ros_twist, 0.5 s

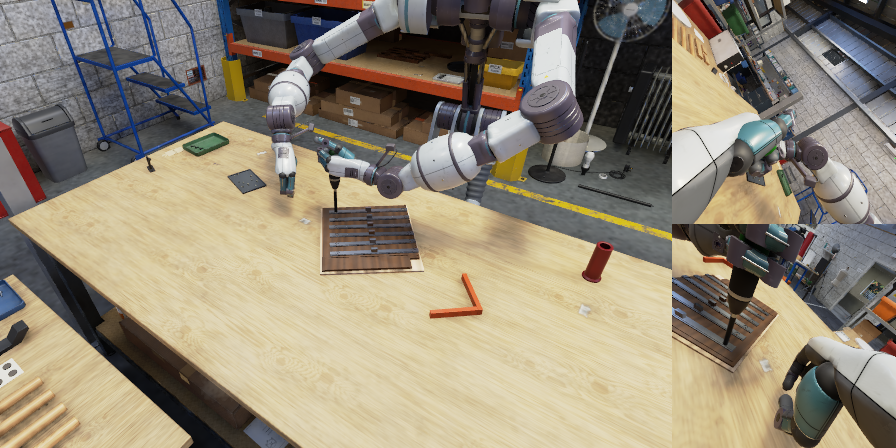R 594 -413 60, 0 0 -100, 88 48 0, 0, tips 24 43 133, 27 73 135, 9 54 93. L 515 -305 220, -62 -78 9, -79 62 -2, 0, tips 85 -116 98, 31 -58 99, 7 -53 92. Base. Camera 1591 313 844, -70 -39 -60, -47 88 -3

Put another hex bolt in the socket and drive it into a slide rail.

right_twist: {linear: {x: 0.000, y: 0.000, z: 0.000}, angular: {x: 0.00, y: 0.00, z: 0.00}}
right_gripper: {position: 0.001}
right_thumb: {thumb_x: 0.000, thumb_y: 0.000, thumb_z: 0.000}
right_index: {index_x: 0.000, index_y: 0.000, index_z: 0.000}
right_middle: {middle_x: 0.000, middle_y: 0.000, middle_z: 0.000}
left_twist: {linear: {x: 0.003, y: 0.004, z: 0.009}, angular: {x: 0.00, y: 0.00, z: 0.00}}
left_gripper: {position: 0.000}
left_thumb: {thumb_x: 0.000, thumb_y: 0.000, thumb_z: 0.000}
left_index: {index_x: 0.000, index_y: 0.000, index_z: 0.000}
left_middle: {middle_x: 0.000, middle_y: 0.000, middle_z: 0.000}
cmd_vel: {linear: {x: 0.000, y: 0.000}, angular: {z: 0.000}}
